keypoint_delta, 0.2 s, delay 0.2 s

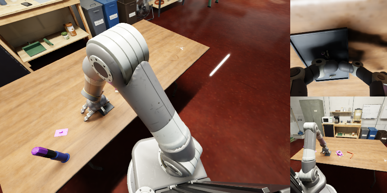R -322 730 409, -23 95 21, -77 -5 -64, 0, tips 0 -13 158, 30 114 165, 0 9 160, -30 105 171. Base. Camera 740, 0 82 57, 100 0 0

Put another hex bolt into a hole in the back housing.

R499495500502499501502500501t500503499i500494504m500497499r500500499 B500500500
